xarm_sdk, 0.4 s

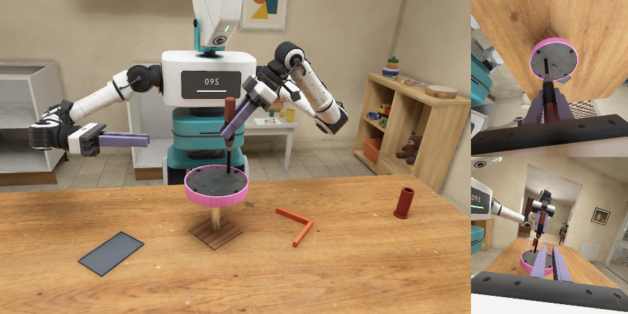R 442 -208 308, 17 99 -1, 98 -17 10, 15. L 425 9 320, 0 -62 -79, 100 -1 0, 27. Base. Camera 1258 -123 655, -88 17 -44, 17 98 4
right.set_servo_cartesian([442.2, -208.4, 307.7, 93.4, -84.5, 167.0])
right.set_gripper_position(98)
left.set_servo_cartesian([425.0, 9.2, 320.3, -180.0, 38.0, 89.7])
left.set_gripper_position(179)
base.move(0.0, 0.0, 0.0)

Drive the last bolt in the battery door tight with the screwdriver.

right.set_servo_cartesian([441.9, -208.1, 307.7, 92.7, -84.3, 167.6])
left.set_servo_cartesian([424.5, 8.9, 313.4, -180.1, 38.0, 89.6])
left.set_gripper_position(123)
